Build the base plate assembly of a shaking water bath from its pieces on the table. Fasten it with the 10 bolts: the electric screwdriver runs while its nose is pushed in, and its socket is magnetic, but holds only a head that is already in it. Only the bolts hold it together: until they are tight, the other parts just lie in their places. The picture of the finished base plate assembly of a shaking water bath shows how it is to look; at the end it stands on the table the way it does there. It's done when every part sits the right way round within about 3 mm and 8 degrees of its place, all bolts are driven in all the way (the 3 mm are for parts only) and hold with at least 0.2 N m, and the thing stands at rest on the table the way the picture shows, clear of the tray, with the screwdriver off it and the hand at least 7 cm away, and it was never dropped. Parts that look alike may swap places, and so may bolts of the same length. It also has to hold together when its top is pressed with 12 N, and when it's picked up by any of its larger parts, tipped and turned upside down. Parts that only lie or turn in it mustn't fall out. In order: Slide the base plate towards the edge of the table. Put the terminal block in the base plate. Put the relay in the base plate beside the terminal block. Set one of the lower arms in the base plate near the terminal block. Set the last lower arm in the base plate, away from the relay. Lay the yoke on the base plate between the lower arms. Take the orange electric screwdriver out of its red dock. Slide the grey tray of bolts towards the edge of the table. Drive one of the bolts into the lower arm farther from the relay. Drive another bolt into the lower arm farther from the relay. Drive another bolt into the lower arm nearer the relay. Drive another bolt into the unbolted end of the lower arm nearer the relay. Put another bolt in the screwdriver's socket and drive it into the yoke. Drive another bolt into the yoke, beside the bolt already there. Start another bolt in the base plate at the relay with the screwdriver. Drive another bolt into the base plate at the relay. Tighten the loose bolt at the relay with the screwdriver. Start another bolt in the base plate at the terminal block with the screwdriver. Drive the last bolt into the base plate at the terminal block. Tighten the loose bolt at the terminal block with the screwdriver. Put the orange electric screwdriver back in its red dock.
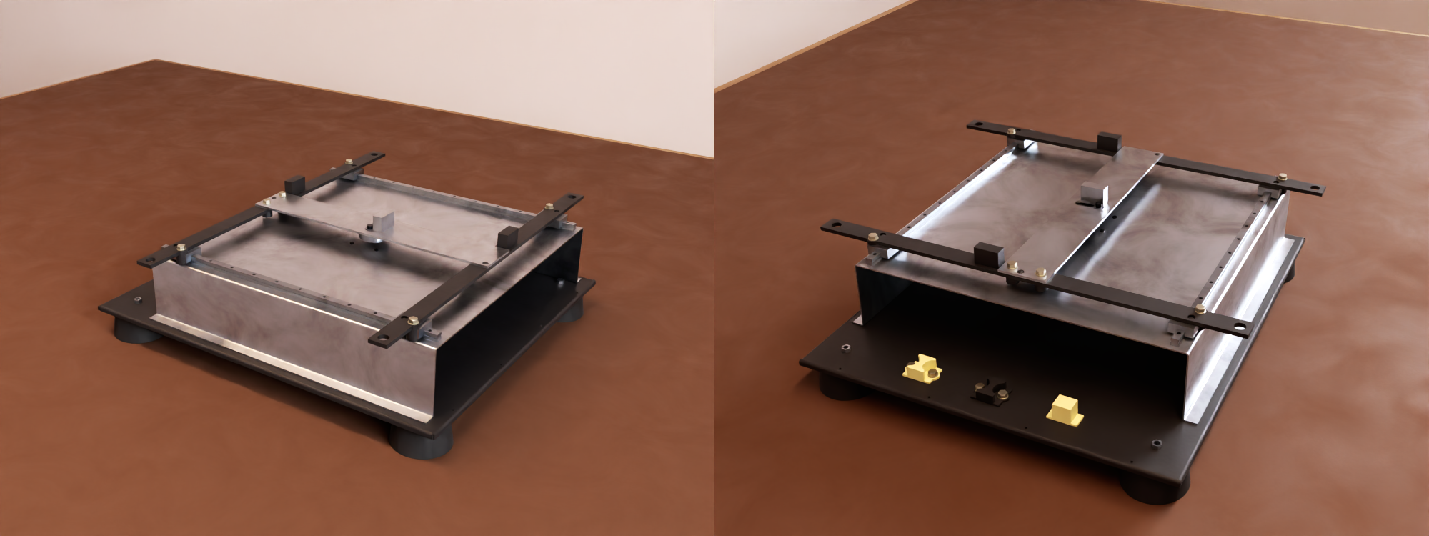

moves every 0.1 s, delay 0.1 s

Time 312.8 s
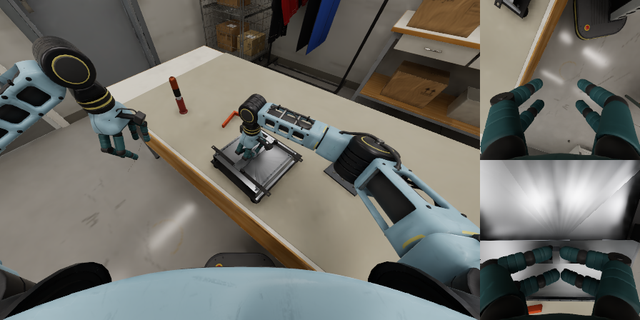C556 R512636346502600501428502430013t519481607i519510607m481511609r481489609e570578297 L425593322500600500481500402050t519533631i519467631m481467631r481533631e380560265 E500555

Rt500492502i500515501m500508500
Rt500495502i500511502m500504500
Rt500499501i500502501m500501499r500499499
Rt500504499i500493499m500495497r500505497
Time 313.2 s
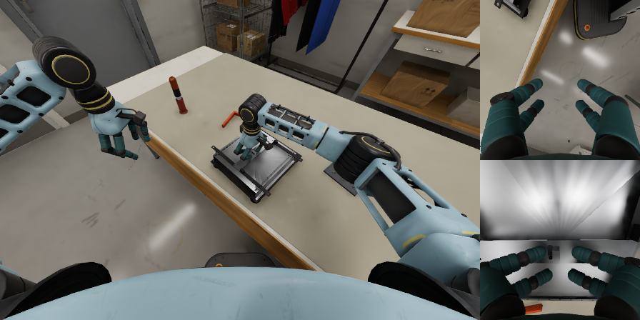C556 R512635346502600501428502430031t519476608i519523607m481519609r481481609e570578297 L425593322500600500481500402050t519533631i519467631m481467631r481533631e380560265 E500555

R501499500t500508496i500487495m500489493r500511493
R500496500t500510495i500484492m500487491r500514491
R497488502500499501500t500508496m500491494r500510494
R493481506t500499502i500507505m500509505r500491505
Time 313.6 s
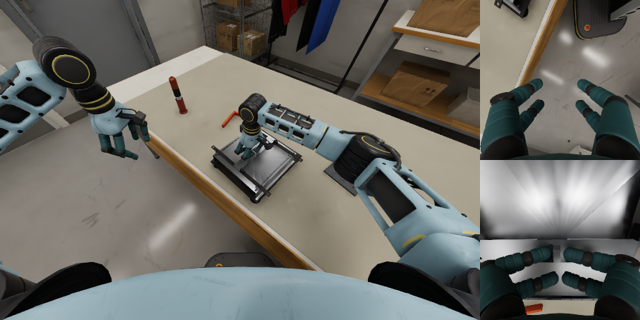C556 R511634347502600501428502430008t519484607i519508601m481507602r481493602e569577297 L425593322500600500481500402050t519533631i519467631m481467631r481533631e380560265 E500555

R487475513500500501500
R482472518500500501500
R482476517499500501500t500499501
R485481513
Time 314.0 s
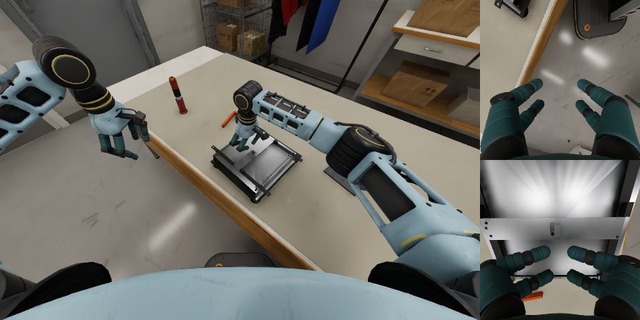C556 R507627351501600500429501430020t519481609i519517608m481517608r481483608e564574299 L425593322500600500481500402050t519533631i519467631m481467631r481533631e380560265 E500555

R492489507m500501501
hold
hold
hold
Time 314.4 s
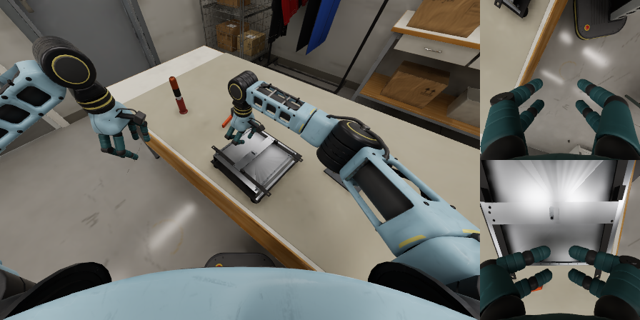C556 R504623354500600499429500430021t519481609i519518609m481519609r481482609e558570300 L425593322500600500481500402050t519533631i519467631m481467631r481533631e380560265 E500555

hold
hold
hold
hold
hold
hold
hold
hold
hold
R501499499
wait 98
R502498499 L499499499t500510500i500490500m500490500r500510500
R503496498500501500500 L494499498500499500500
R507493496500505500500 L484500497
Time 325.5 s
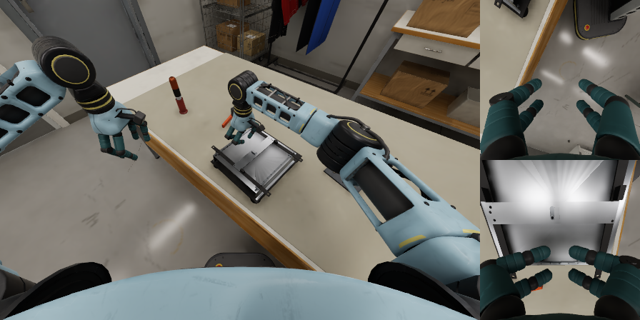C556 R504623354500600500429500430021t519481609i519518609m481519609r481482609e558570300 L424593322500600500481500402059t519538631i519463632m481463631r481537631e380560265 E500555

R513488492500511500500 L472500495500497500500
R522484488500519500500 L460499494500496500500
R531481484500526501500e537499497 L450498493500495500500
R540480482500533500500 L445497494500495501500
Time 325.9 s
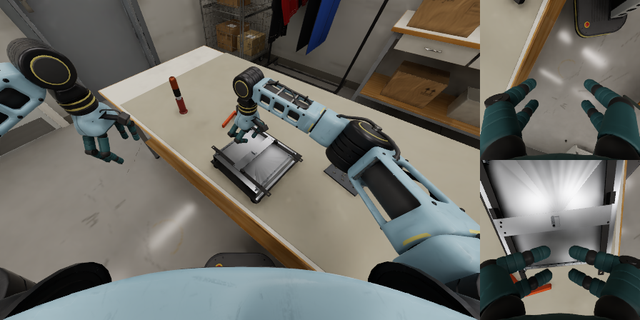C556 R510618351500600500417500445021t519481609i519519609m481519609r481482609e567570299 L411593321500600500486500401069t519543631i519457631m481457631r481543631e376558256 E500555

R546482481500538500500 L443498495500494501500
R551482479499542500500 L442498495500494501500
R554481477499544500500e550499484 L440497493500494501500
R554479476499545500500e550491482 L439497492500494501500
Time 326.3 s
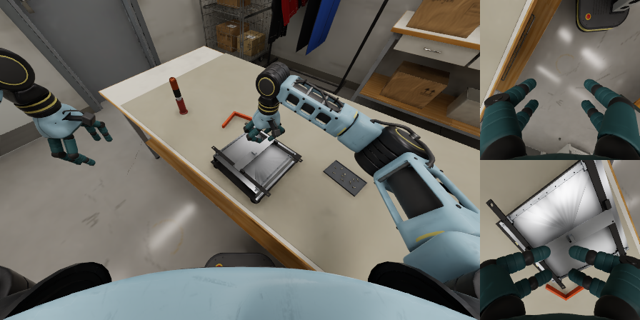C556 R524613345500600501401500483021t519481609i519519609m481519609r481482609e579572296 L393593320500600500492500400069t519543631i519457631m481457631r481543631e374556249 E500555

R552481476498545500500 L439498492501494501500
R551483476498545500500e545484477 L439499493501494501500
R552483476498545500500 L439500493500494501500
R554482476499545500500 L439500494500494501500
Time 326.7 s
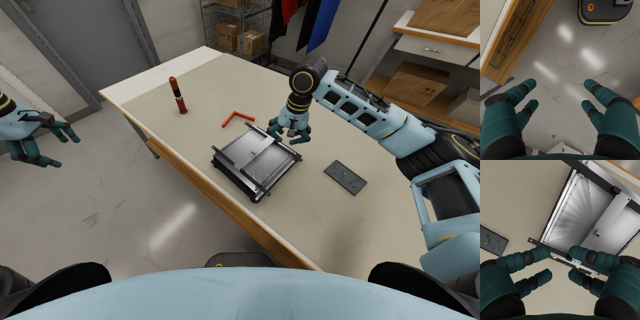C556 R541606337500600501407500536021t519481609i519519609m481519609r481481609e596568289 L372592318501600500499500400069t519543631i519457631m481457631r481543631e373553243 E500555

R553481476499545500500 L439500494500494501500
R552481476499544500500 L439500494500494502500
R550481477499543500500 L438500494500494502500
R547482479499540500500e527487467 L440500494500494502500
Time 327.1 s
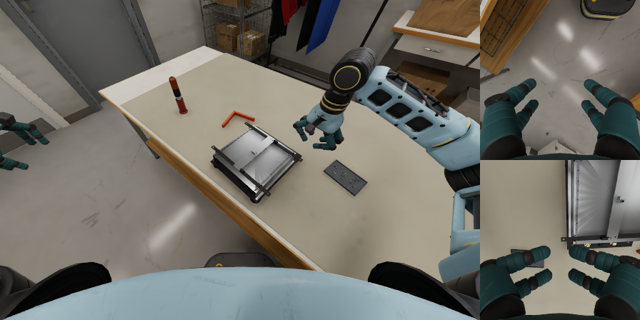C556 R559599329500600502438499578021t519481609i519519609m481519609r481481609e610564278 L350592316501600499506499400069t519543631i519457631m481457631r481543631e373554245 E500555

R544484481499537500500 L447500496500495502500
R537487483499531500500 L458500497500496502500
R527491487499522500500 L472499498500497502500
R516494492499513500500 L484499498
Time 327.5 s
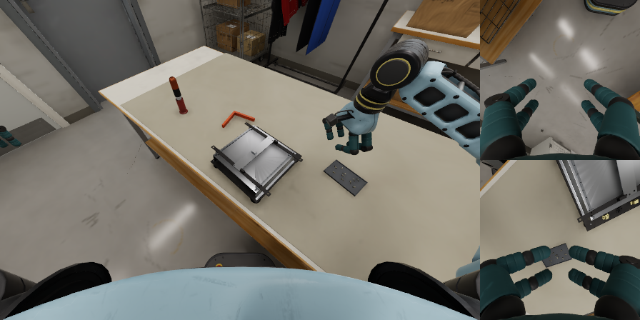C556 R573594323500600501476499597021t519481609i519519609m481519609r481481609e619560266 L332592315501600500512499401069t519543631i519457631m481457631r481543631e375555254 E500555

R508497495499506500500 L493499499
hold
hold
hold
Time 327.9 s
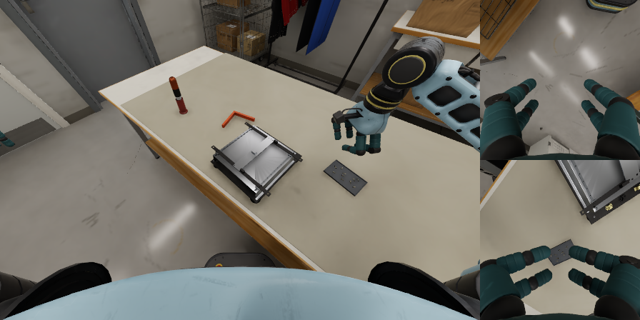C556 R576593321500600500484500599021t519481609i519519609m481519609r481481609e621559263 L329592314500600500513500401069t519543631i519457631m481457631r481543631e376555257 E500555

hold
hold
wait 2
B501502495
B502507486
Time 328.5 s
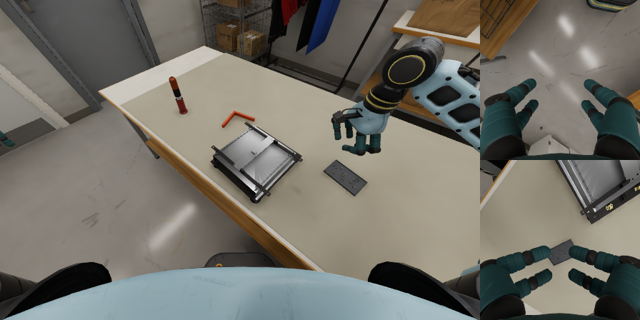C556 R576593321501600500484500599021t519481609i519519609m481519609r481481609e620559263 L329592314500600500513500401069t519543631i519457631m481457631r481543631e376555257 E500555

B504512474
B505517464
B507521454
B509526445
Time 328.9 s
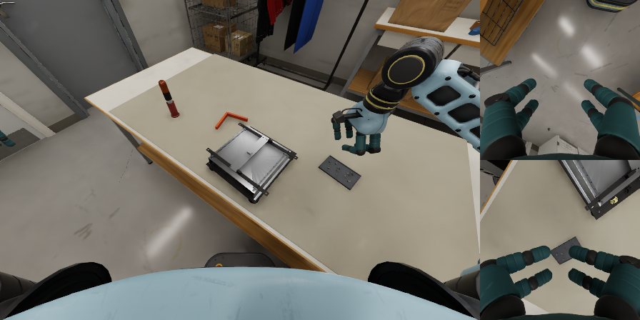C556 R576593321501600500484500599021t519481609i519519609m481519609r481481609e620559263 L329592315500600500513500401069t519543631i519457631m481457631r481543631e376555257 E500555

B511530436
R500500500 B512533429
B512534424
B513536421
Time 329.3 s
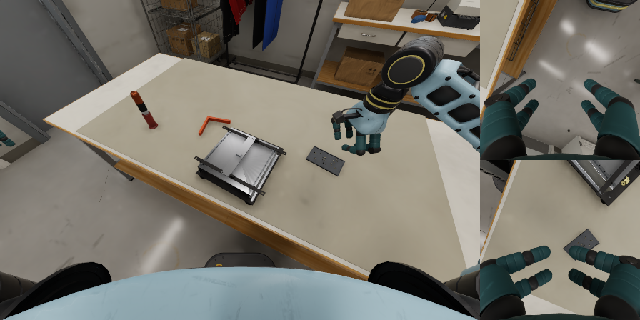C556 R576593321501600500484500599021t519481609i519519609m481519609r481481609e621559263 L329592315500600500513500401069t519543631i519457631m481457631r481543631e376555257 E500555

B514537419
B514538418
B514537419
B513536421
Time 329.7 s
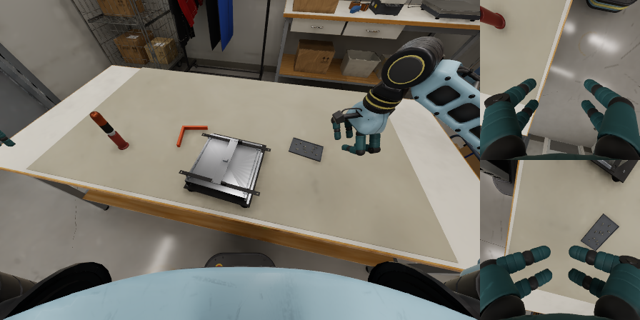C556 R576593321501600500484500599021t519481609i519519609m481519609r481481609e621559266 L329592315500600499513500401069t519543631i519457631m481457631r481543631e377555253 E500555

B513534426
B511531431
B510528439
B508524447
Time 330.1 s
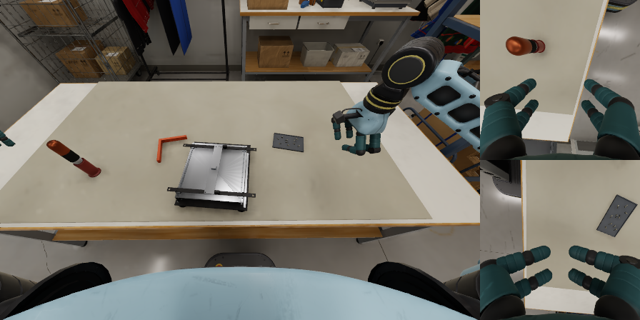C556 R576593321501600500484500599021t519481609i519519609m481519609r481481609e621559265 L329592315500600499513499401069t519543631i519457631m481457631r481543631e377555253 E500555

B507520456
B505516466
B503511478
B502505489
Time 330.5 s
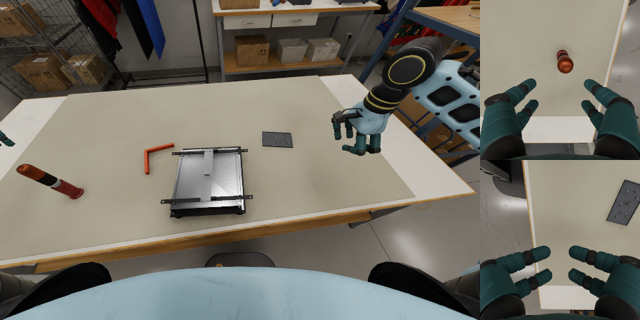C556 R576593321501600500484500599021t519481609i519519609m481519609r481481609e621559264 L329592314500600499513499401069t519543631i519457631m481457631r481543631e376555255 E500555

hold
hold
hold
hold
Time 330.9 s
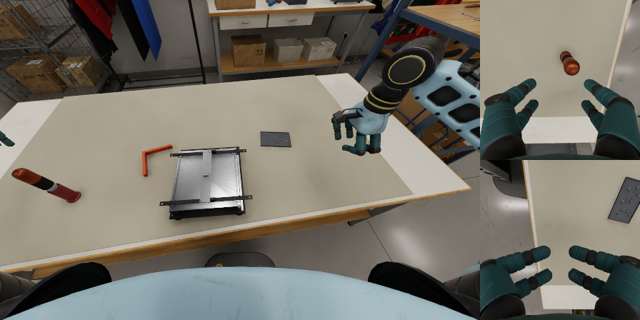C556 R576593321500600500484500599021t519481609i519519609m481519609r481481609e620559263 L329592314500600500513500401069t519543631i519457631m481457631r481543631e376555257 E500555

hold
hold
hold
hold
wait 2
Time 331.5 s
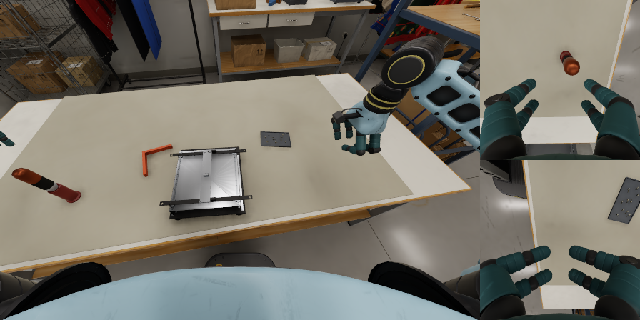C556 R576593321501600500484500599021t519481609i519519609m481519609r481481609e621559263 L329592314500600500513500401069t519543631i519457631m481457631r481543631e376555257 E500555

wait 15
L504500497
L507503494
L512508489
L516514485
L517524484
